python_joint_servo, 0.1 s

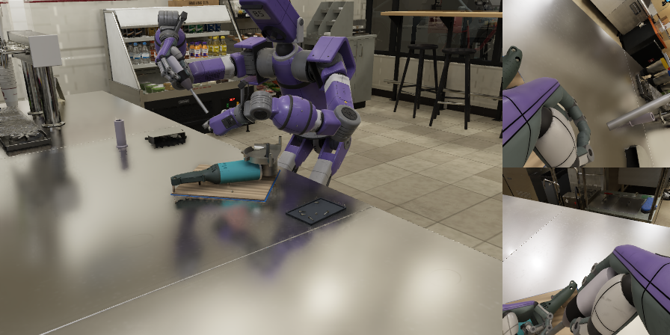R joints 113 31 -33 92 74 -100 64, 579 -93 333, -15 58 -80, 98 -2 -21, 29, tips 15 23 124, 23 67 126, 6 68 125, -10 43 55. L joints 87 37 -45 94 103 -61 58, 541 2 183, -45 -86 -23, -84 32 43, 0, tips 16 -42 106, 20 -50 108, 7 -45 64, -10 -43 57. Torso joints 310. Base. Camera 1630 1075 572, -72 -60 -34, -63 77 -2
right.servo_j([1.965, 0.548, -0.584, 1.607, 1.285, -1.744, 1.125])
right.gripper.move(0.029)
right.move_thumb(0.015, 0.023, 0.124)
right.move_index(0.023, 0.067, 0.126)
right.move_middle(0.006, 0.068, 0.125)
right.move_ring(-0.010, 0.043, 0.055)
left.servo_j([1.523, 0.652, -0.791, 1.635, 1.798, -1.064, 1.018])
left.gripper.move(0.000)
left.move_thumb(0.016, -0.042, 0.106)
left.move_index(0.020, -0.050, 0.108)
left.move_middle(0.007, -0.045, 0.064)
left.move_ring(-0.010, -0.043, 0.057)
torso.move(0.310)
base.move(0.000, 0.000, 0.000)

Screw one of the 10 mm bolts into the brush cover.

right.servo_j([1.967, 0.548, -0.584, 1.606, 1.286, -1.745, 1.125])
right.gripper.move(0.015)
right.move_thumb(0.017, 0.052, 0.114)
right.move_index(0.021, 0.050, 0.120)
right.move_middle(0.006, 0.054, 0.119)
left.move_thumb(0.019, -0.052, 0.100)
left.move_index(0.021, -0.040, 0.101)
left.move_ring(-0.010, -0.042, 0.057)
